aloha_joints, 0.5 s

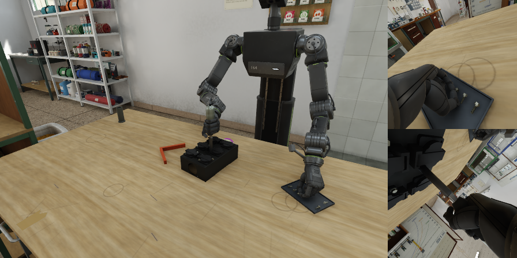R joints 36 17 -50 85 -15 -28 -40, 675 -42 185, 96 -26 -10, 24 96 -16, 0, tips 30 53 86, 17 30 59, 4 26 63, -7 23 60, -18 23 58. L joints 20 18 -1 71 12 -50 40, 609 335 1, 20 -28 -94, -81 -58 0, 0, tips 15 -33 90, 16 -45 92, 6 -38 53, -9 -36 47, -18 -35 43. Torso joints 751. Base. Camera 1338 426 577, -72 -55 -42, -59 81 -5
[0.347, 0.316, -0.026, 1.236, 0.205, -0.874, 0.699, 0.00, 0.015, -0.033, 0.090, 0.016, -0.045, 0.092, 0.006, -0.038, 0.053, -0.009, -0.036, 0.047, -0.018, -0.035, 0.043, 0.630, 0.304, -0.868, 1.475, -0.268, -0.486, -0.706, 0.00, 0.030, 0.053, 0.086, 0.017, 0.030, 0.059, 0.004, 0.026, 0.063, -0.007, 0.023, 0.060, -0.018, 0.023, 0.058, 0.751, 0.000, 0.000, 0.000]

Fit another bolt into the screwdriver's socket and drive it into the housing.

[0.323, 0.344, -0.009, 1.315, 0.232, -0.933, 0.692, 0.00, 0.015, -0.035, 0.089, 0.016, -0.042, 0.090, 0.006, -0.037, 0.056, -0.009, -0.035, 0.049, -0.018, -0.034, 0.045, 0.632, 0.307, -0.870, 1.477, -0.262, -0.489, -0.707, 0.00, 0.029, 0.055, 0.085, 0.016, 0.038, 0.047, 0.005, 0.038, 0.046, -0.009, 0.037, 0.044, -0.019, 0.035, 0.036, 0.751, 0.000, 0.000, 0.000]
